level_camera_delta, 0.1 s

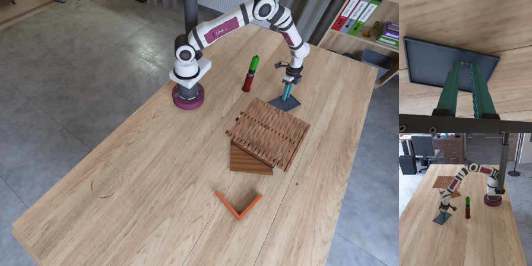R 459 704 628, 13 97 -18, 80 0 60, 16. Camera 725, 0 87 50, 100 0 0

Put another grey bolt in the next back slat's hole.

R510491487500513500496
